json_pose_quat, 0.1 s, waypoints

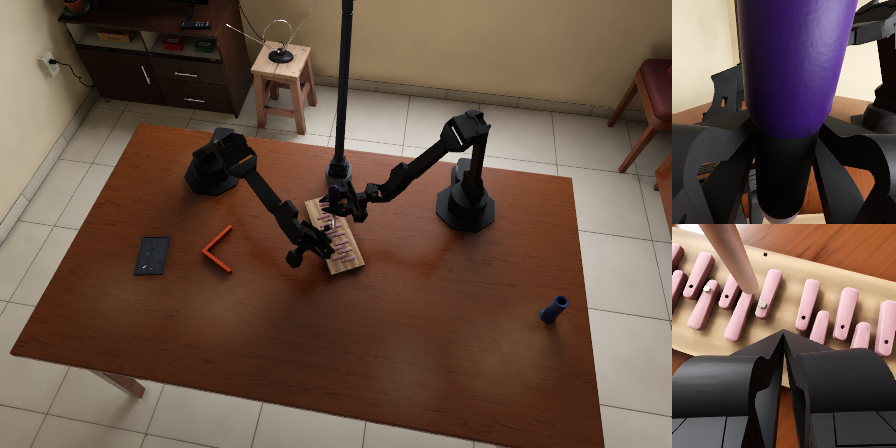R 302 21 29, -43 38 -82, 66 75 1, 0. L 275 2 201, 41 -91 1, -91 -41 0, 29. Camera 1114 200 1395, -54 -10 -83, -18 98 -1
{"right": {"position": [0.302, 0.021, 0.029], "rotation": [0.283, -0.333, -0.893, -0.109], "gripper": 0.000}, "left": {"position": [0.275, 0.002, 0.201], "rotation": [0.384, 0.592, -0.382, 0.597], "gripper": 0.029}}

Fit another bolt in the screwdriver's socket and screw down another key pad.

{"right": {"position": [0.303, 0.020, 0.029], "rotation": [0.283, -0.333, -0.894, -0.102]}, "left": {"position": [0.275, 0.003, 0.215], "rotation": [0.380, 0.594, -0.382, 0.598], "gripper": 0.020}}
